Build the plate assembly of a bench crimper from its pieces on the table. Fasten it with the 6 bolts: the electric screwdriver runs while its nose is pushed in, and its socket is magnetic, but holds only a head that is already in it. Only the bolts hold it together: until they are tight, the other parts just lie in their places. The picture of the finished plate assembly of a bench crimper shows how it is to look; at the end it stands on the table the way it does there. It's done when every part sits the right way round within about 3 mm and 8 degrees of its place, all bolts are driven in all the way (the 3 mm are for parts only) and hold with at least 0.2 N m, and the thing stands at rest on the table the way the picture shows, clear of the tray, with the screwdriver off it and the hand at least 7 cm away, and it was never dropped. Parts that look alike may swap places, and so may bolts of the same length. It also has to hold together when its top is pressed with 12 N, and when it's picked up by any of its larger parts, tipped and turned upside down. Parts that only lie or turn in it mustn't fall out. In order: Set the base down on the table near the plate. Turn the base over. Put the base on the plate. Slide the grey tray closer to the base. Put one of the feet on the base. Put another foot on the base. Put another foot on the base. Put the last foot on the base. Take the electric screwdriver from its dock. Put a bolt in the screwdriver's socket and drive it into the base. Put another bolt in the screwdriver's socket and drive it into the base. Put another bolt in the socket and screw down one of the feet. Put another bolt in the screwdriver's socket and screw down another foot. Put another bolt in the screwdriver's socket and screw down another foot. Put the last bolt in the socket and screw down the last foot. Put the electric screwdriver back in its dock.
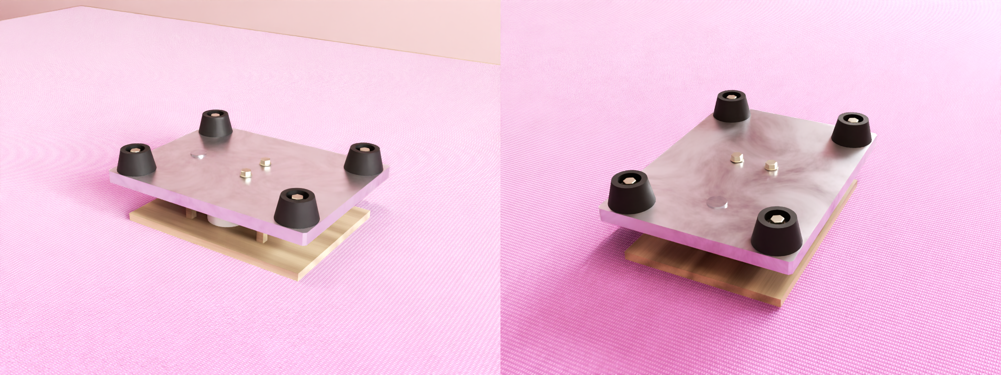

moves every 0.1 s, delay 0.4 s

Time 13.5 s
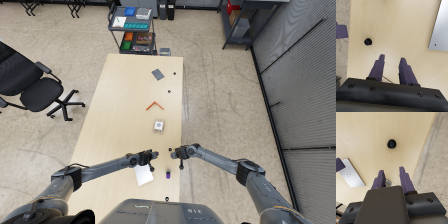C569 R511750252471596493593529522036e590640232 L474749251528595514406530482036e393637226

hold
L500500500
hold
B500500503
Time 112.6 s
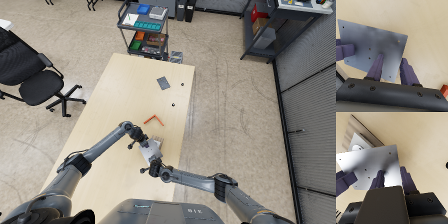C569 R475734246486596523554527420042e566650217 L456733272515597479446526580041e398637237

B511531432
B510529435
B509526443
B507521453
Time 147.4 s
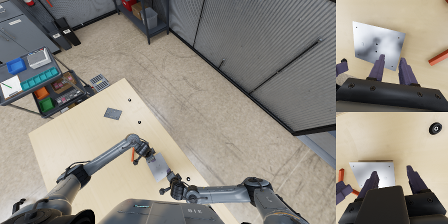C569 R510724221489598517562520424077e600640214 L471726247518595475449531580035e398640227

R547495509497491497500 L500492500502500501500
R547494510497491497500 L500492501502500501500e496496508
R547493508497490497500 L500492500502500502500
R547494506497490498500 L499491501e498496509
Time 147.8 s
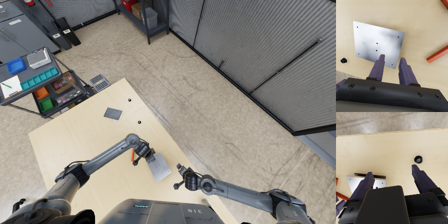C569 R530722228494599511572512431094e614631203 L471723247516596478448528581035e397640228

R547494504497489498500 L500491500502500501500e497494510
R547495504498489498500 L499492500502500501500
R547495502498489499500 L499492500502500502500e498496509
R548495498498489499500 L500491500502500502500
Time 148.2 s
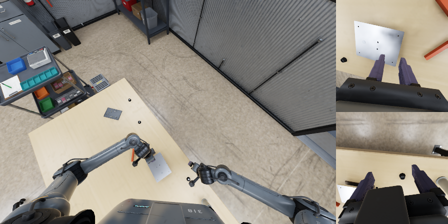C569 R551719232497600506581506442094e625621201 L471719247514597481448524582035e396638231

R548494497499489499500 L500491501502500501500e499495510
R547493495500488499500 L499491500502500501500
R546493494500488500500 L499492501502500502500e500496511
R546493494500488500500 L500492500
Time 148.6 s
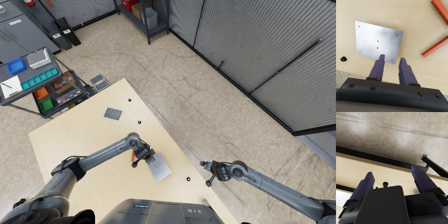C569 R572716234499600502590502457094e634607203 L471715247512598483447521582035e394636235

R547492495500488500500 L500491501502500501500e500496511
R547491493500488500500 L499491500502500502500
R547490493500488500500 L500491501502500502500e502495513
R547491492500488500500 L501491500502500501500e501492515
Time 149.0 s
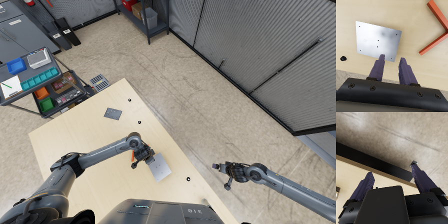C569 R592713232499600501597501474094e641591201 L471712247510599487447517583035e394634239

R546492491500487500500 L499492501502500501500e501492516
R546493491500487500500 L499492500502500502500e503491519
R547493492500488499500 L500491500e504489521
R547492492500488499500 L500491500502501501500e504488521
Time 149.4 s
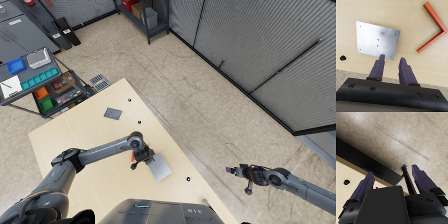C569 R613709229500600500600501493094e644575201 L471707248508599490446513583035e394632244

R546492492500488500500 L499492500502500502500e505488520
R547491492500488500500 L501492500e506489519
R547491493500488500500 L501493500501500501500e506490518
R545492493500488500500 L499494500502500501500e506490516
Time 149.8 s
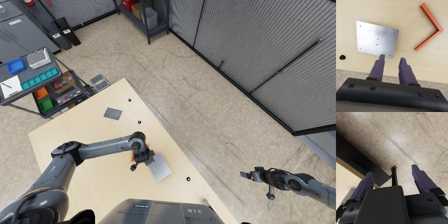C569 R634706225500600500599500512094e645565201 L471704248506600493446509584035e395628252

R545492493500488500500 L499495500502500501500e506491514
R547492494500488500500 L500495500501500501500e507492513
R548492495500488499500 L501495500e507492512
R547493494500488499500 L500495501501501501500e506492511
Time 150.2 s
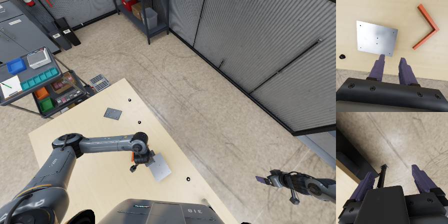C569 R655702222500600500595500531094e645560202 L471700248504600495446506584035e397623261

R547494493500488500500 L499496501e506492510
R547493493500488500500 L500497501501500501500
R542493493500489500500 L500497501e505494508
R533495495500491499500 L500497501e504492509
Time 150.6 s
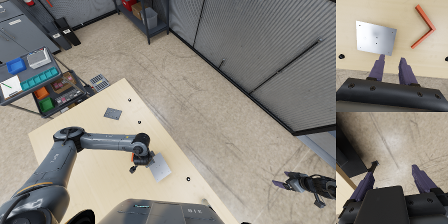C569 R676698219500600500587500548094e645561202 L471698248503600497446504584035e400619266

R521497497500494499500
R509499499 L499499500
hold
L500500500
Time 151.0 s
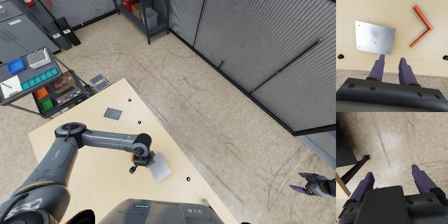C569 R696695215499600500577500564094e645569201 L470696248501600499446502584035e402616270

hold
hold
B500500503
B500500507
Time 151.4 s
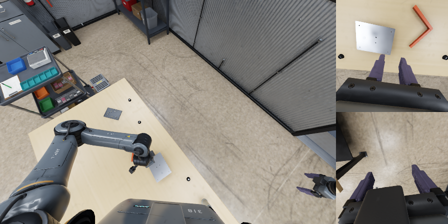C569 R702694215500600500574500568094e644573201 L470696248501600499446502584035e402615272

R500500500 B500500512
B500500518
B500499523
B500499527
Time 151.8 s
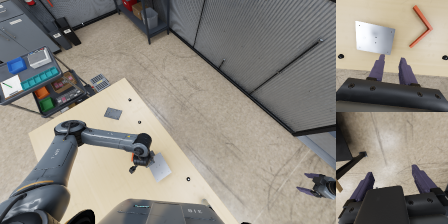C569 R702695215500600500574500568094e644573201 L470696248501600499446502584035e402615272

B500499532
B500500537
B499500542
B499499546
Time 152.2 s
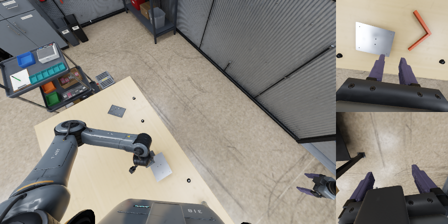C569 R702695215500600500574500568094e644573199 L470696248501600499446502584035e403615273

B500499550
B500499554
B500499558
B500499562
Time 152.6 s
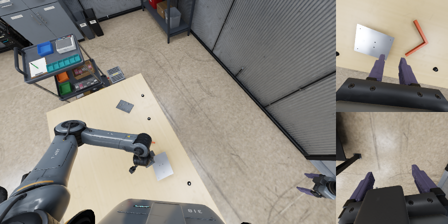C569 R702695215500600500574500568094e644573198 L470696248501600499446502584035e404615273

B500499565
B499499569
B499499571
B500498574
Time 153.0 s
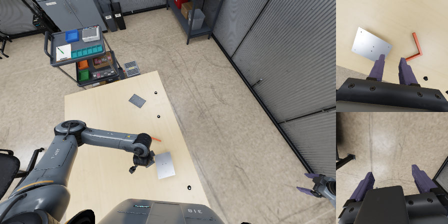C569 R702695215500600500574500568094e644573197 L470696248501600499446502584035e404615274

B500498576
B499499578
B499499580
B500498582
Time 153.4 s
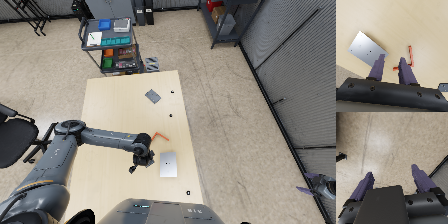C569 R702695215500600500574500568094e644573197 L470696248501600499446502584035e404615274

B500498583
B500499584
B500499584
B499499584
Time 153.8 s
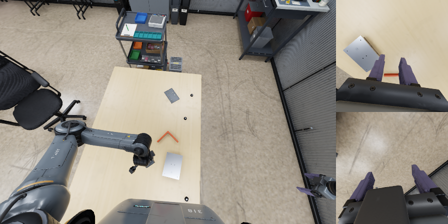C569 R701695215500600500574500568094e644573196 L470696248501600499446502584035e405615275

B499498585
B500498584
B500498583
B500499582
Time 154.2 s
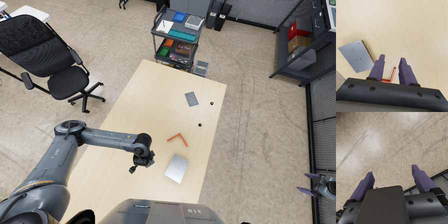C569 R701695215500600500574500568094e644573196 L470696248501600499446502584035e405615275

B499499581
B499499580
B500498578
B500498576
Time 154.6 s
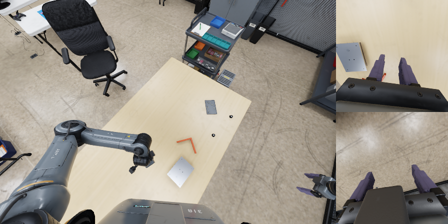C569 R702695215500600500574500568094e644573196 L470696248501600499446502584035e404615275

B500499573
B499499570
B499499567
B500499565
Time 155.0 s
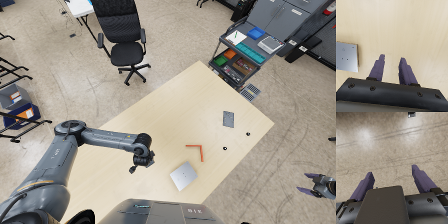C569 R702695215500600500574500568094e644573197 L470696248501600499446502584035e404615274

B500499561
B500499557
B500499553
B500499549
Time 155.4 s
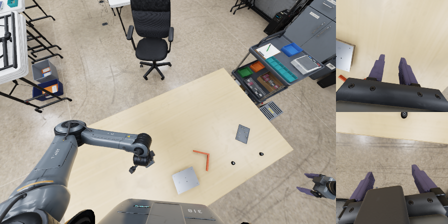C569 R702695215500600500574500568094e644573197 L470696248501600499446502584035e404615274

B499499545
B499499540
B500499536
B500500531
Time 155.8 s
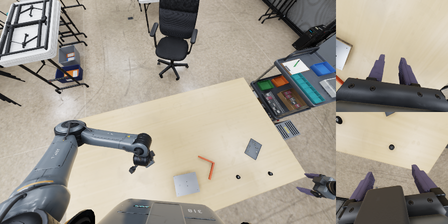C569 R702695215500600500574500568094e644573198 L470696248501600499446502584035e404615273

B500500526
B500500521
B500500517
B500500512
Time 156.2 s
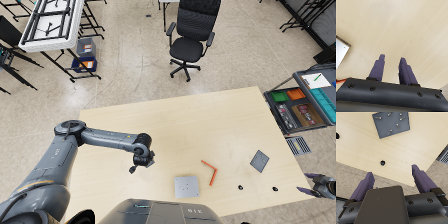C569 R702695215500600500574500568094e644573199 L470696248501600499446502584035e403615273

B500499506
hold
hold
hold
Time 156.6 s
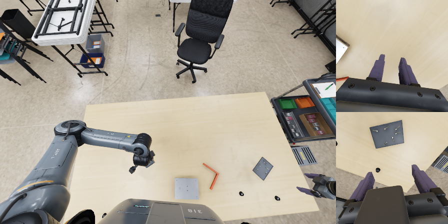C569 R702695215500600500574500568094e644573200 L470696248501600499446502584035e402615272

hold
hold
hold
hold
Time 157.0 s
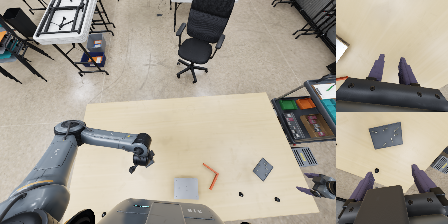C569 R702695215500600500574500568094e644573201 L470696248501600499446502584035e402615272

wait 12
R500502500 L500502500
R500507500 L500507500e500507500
R500514500 L500514500e500515501
R500521500 L500520499e500522501
R500525500e500525500 L500525500e500526500
R500529500e500528500 L500529500e500530500
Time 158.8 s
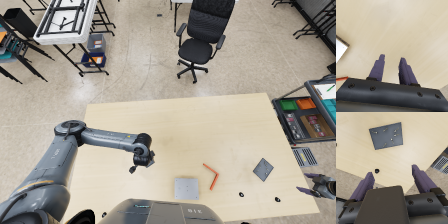C569 R702695215500600500574500568094e644574201 L470696248501600499446502584035e402615271

R500531500e500531500 L500531500e500533502
R500532501e501531500 L500532500e500535503
R500532499e501530499 L499532501e500537505
R500529501e502527499 L499529500e500536507
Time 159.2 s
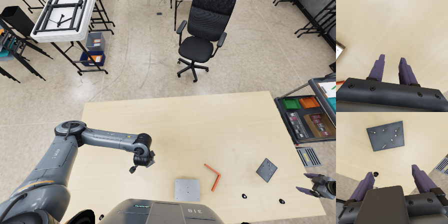C569 R702696214500600500574500568094e644573201 L470697248501600499446502584035e402614271

R501524500e502523498 L499524500e500534509
R501519501e503517498 L500518500e500530510
R500513500e503510498 L500512501e500523510
Le500515509
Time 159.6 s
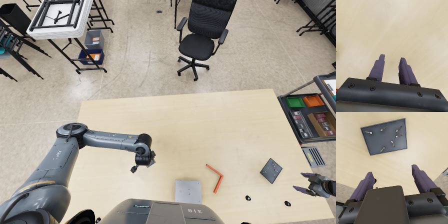C569 R701700215500600500574500568094e644577201 L470701248500600499446501584035e402616269

L499501500
hold
hold
hold
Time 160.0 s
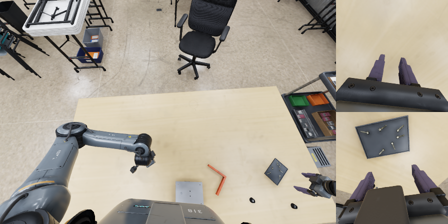C569 R701697215500600500574500568094e644576201 L470698248501600499446501584035e402616270

R500501500
hold
hold
hold
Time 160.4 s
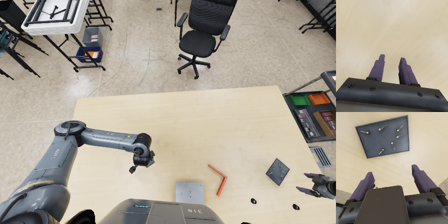C569 R701695215500600500574500568094e644574201 L470696248501600499446502584035e402615271

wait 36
R499507498
R497519496
R495529496
R494535497500501500500
R496532498
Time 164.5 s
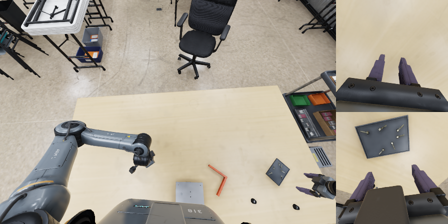C569 R702696215500600500574500568094e644574201 L470696248501600499446502584035e402615271

R498524499
R501515501
R501511501
R501508501
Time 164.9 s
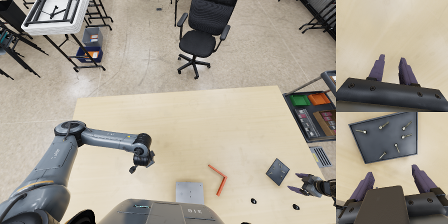C569 R699709213500600500574500567094e643585202 L470696248501600499446502584035e402615271

R500505500
R500504500
R501503500
R500503501
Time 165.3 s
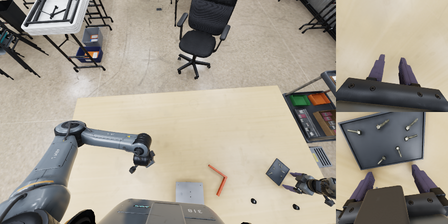C569 R699715213500600500574500567094e639596204 L470696248501600499446502584035e402615271

hold
hold
hold
hold
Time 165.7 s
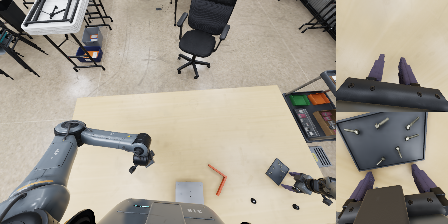C569 R700717213500600500574500567094e638599206 L470696248501600499446502584035e402615271

R499501500
R499499501
R498498503
R497498503
R497499503
R497499504
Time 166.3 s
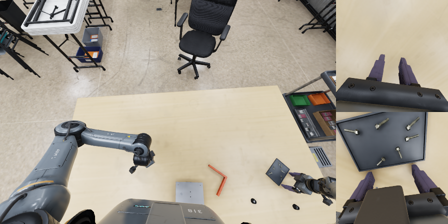C569 R699717213500600500574500567094e638599206 L470696248501600499446502584035e402615271

R494500508500499500500
R489500514501497500500
R483501521501495501500
R480503525501494502500
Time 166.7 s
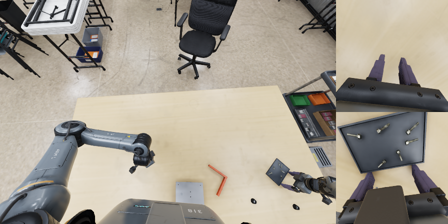C569 R698716215500600500574500567094e639596205 L470696248501600499446502584035e402615271

R478504527502493502500
R476504528503494502500
R476503526502494502500
R477503525502494502500
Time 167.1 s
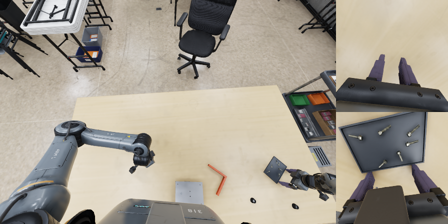C569 R695715219502600498571500570094e640592205 L470696248501600499446502584035e402615271

R476503526502495502500
R476503525502495502500
R474503525502494502500
R472503525502494502500
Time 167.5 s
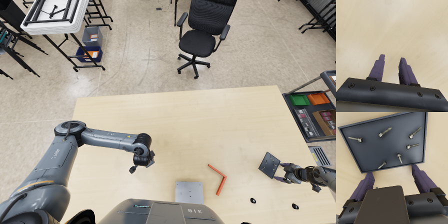C569 R688716227502600498565500576094e641589206 L470696248501600499446502584035e402615271

R472503524501495502500
R473503523501495502500
R473503523502494503500
R471503523502494503500
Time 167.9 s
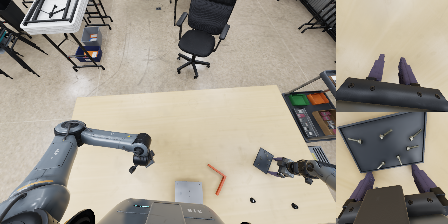C569 R681716235502600499559499581094e642588206 L471696248501600499446502584035e402615271

R471503522502494502500
R473501519501494502500
R472501519501495503500
R470502520501495503500
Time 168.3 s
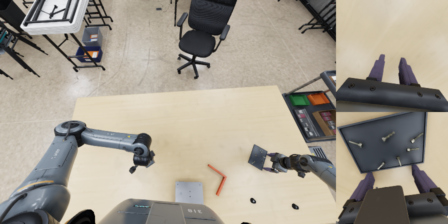C569 R673716242502600499552500585094e642587207 L470696248501600499446502584035e402615271

R470502520501494502500
R469502519502494502500
R467502520502494504500
R468503518501494503500
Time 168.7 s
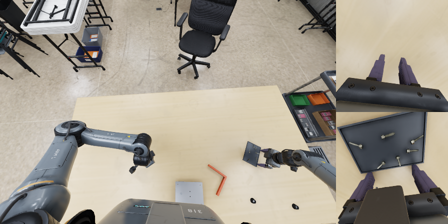C569 R665716248502600499546500589094e642587208 L471696248501600499446502584035e402615271

R467503517501494503500
R467503516501494503500
R468503516501494503500
R467503515501494503500
